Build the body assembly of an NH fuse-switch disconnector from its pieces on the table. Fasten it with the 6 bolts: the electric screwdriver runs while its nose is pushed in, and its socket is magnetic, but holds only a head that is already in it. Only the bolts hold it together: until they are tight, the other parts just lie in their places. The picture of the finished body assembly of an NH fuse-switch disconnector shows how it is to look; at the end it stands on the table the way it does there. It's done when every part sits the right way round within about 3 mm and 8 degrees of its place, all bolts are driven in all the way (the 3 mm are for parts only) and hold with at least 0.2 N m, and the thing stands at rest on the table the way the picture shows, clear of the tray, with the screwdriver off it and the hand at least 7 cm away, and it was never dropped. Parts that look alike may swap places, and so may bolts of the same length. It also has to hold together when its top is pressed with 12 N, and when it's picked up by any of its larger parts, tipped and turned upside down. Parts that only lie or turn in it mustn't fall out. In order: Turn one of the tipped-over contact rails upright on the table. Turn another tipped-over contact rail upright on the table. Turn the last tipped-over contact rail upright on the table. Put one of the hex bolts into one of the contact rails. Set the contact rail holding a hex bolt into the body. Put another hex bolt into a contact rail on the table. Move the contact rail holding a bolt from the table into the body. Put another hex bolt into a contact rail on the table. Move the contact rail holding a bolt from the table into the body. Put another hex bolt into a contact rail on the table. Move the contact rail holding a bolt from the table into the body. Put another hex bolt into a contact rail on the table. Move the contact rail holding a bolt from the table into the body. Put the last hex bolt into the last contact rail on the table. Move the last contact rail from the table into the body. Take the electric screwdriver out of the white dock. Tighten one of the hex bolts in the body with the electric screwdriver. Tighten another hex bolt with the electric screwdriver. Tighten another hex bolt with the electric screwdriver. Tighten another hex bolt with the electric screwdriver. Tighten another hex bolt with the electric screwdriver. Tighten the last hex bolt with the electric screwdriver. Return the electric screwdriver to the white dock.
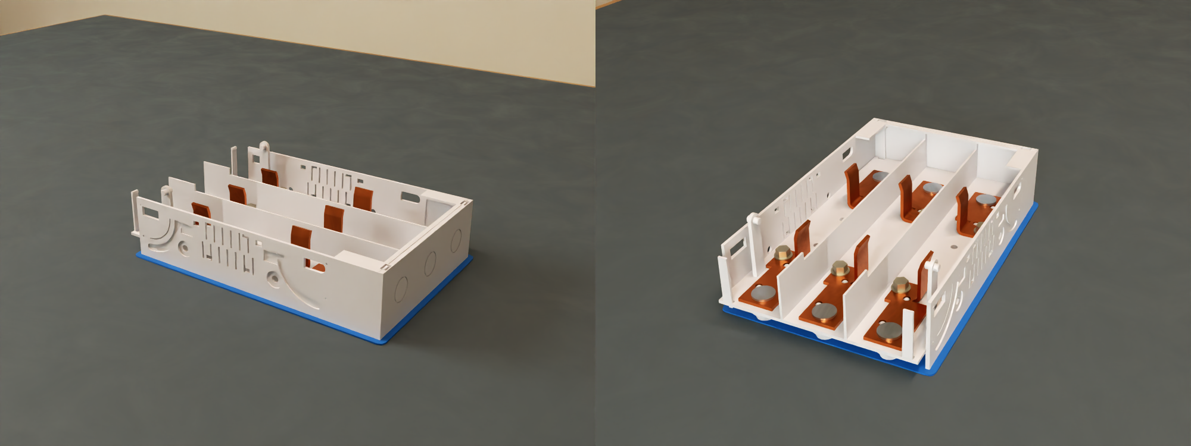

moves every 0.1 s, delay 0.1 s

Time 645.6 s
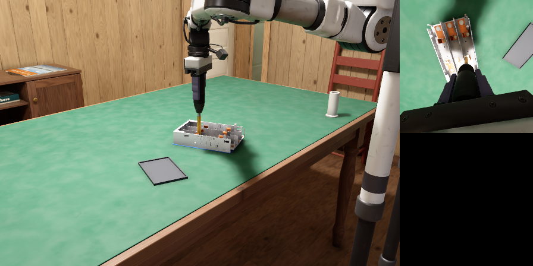C521 R499578534500600501463500407036e515501447

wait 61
R500497500
R500487500
R502479498
R509478493
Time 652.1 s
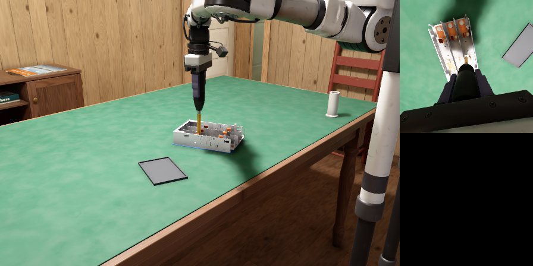C521 R499574534500600501463500407036e515500447

R518482487
R526490482
R529497479
R528502480
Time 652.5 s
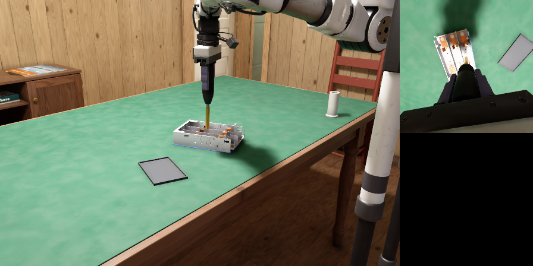C521 R508569528499600501463500407036e519495441

R523505483
R514511489
R505515495
R500513498
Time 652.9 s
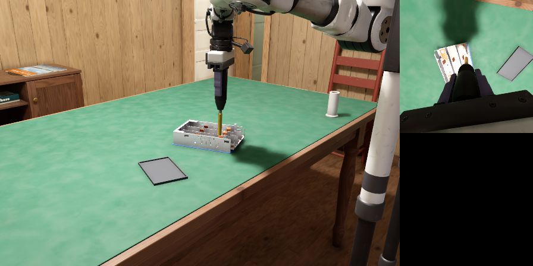C521 R516572522500600501463500407036e523495434

R499507497
R499502498
hold
hold
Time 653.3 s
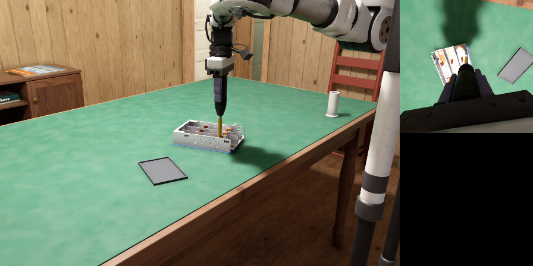C521 R516576521500600501463500407036e522497433

hold
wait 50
R500501500
R500504500
R500506500
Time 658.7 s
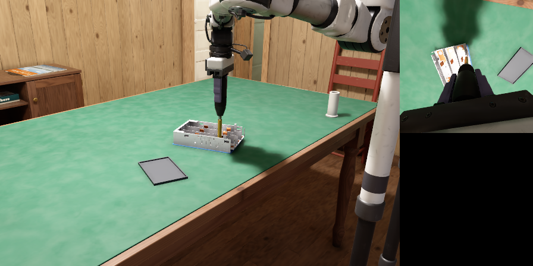C521 R516576521500600501463500407036e522497433

R500506500
R500506500
R500505499
R500504499
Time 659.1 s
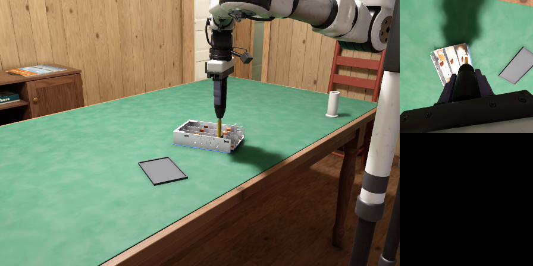C521 R516578522499600501463501407036e522498433

R500504499
hold
R500504499
hold
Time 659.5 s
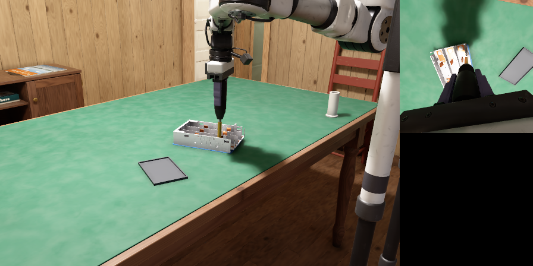C521 R516579522500600501463501407036e522498434

R500505499
hold
hold
R500505499
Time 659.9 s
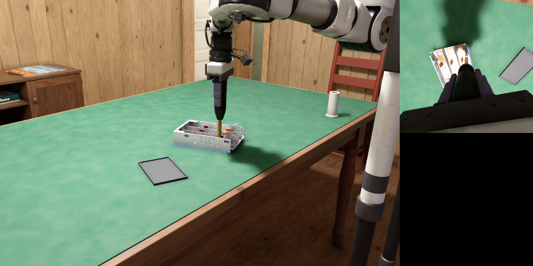C521 R516579522500600501463501407036e522499434

hold
R500505499
hold
R500505499
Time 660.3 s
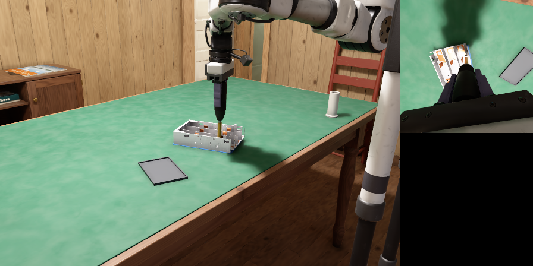C521 R516579522500600501463501407036e522499434

R500505499
R500506499
hold
hold
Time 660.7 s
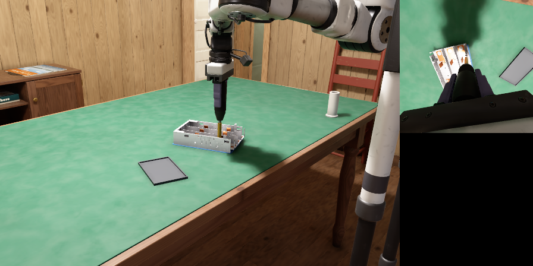C521 R516580522500600501463501407036e522499434

hold
hold
R500505499
R500506499
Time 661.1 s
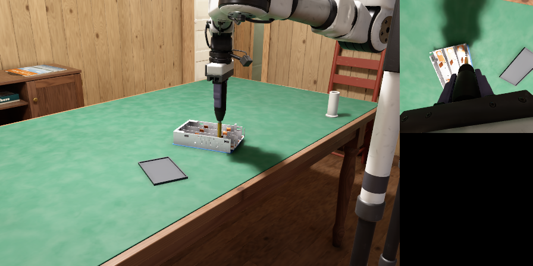C521 R516580522500600501463501407036e521499434

hold
hold
hold
hold
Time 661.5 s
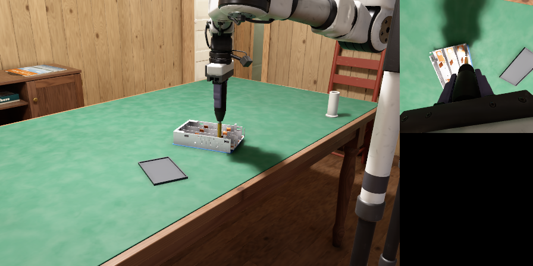C521 R516580522500600501463501407036e521499434

R500505499
R500506499
hold
hold
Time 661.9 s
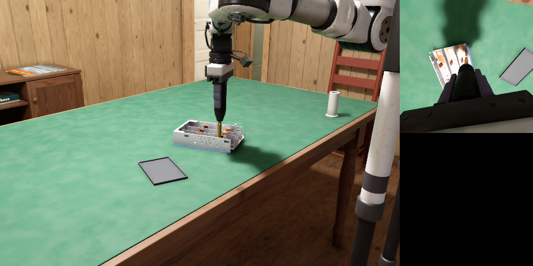C521 R516580522500600501464501407036e521499434

hold
hold
hold
Re499494503
R500505499
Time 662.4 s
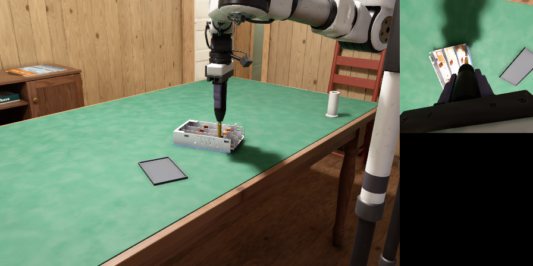C521 R516580522500600501463501407036e521498434

R500502499
R501499500
R501496500
R501494500
